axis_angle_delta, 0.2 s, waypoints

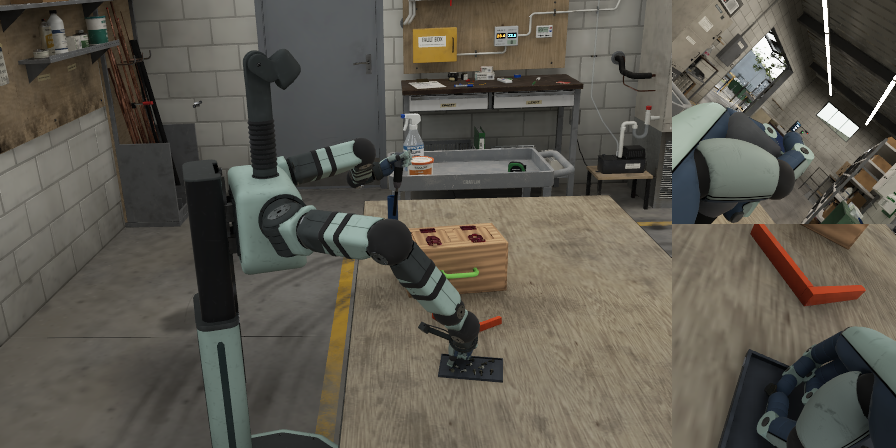R 430 -314 -1, -20 21 -96, 71 71 0, 0, tips 15 33 89, 16 45 90, 5 38 53, -8 36 47. L 595 419 320, 64 -73 23, -72 -68 -15, 0, tips 32 -52 87, 17 -32 68, 5 -29 64, -7 -24 59. Base. Camera -135 -1635 892, 20 92 -34, 97 -23 -5

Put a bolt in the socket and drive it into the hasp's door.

right position: 0.0 -0.1 0.0; rotation: 0.13 0.68 0.72 0.4; thumb: 0.0 0.5 -0.2; index: 0.1 -0.5 -0.2; middle: 0.0 0.0 0.0; ring: 0.0 0.0 0.0
left position: 0.0 -0.1 0.0; rotation: 0.13 0.94 0.33 0.2; thumb: -0.3 -1.1 -0.6; index: 0.0 -0.7 -2.4; middle: 0.1 -0.8 -2.3; ring: 0.1 -1.2 -2.2
base: 0.0 0.0 0.0
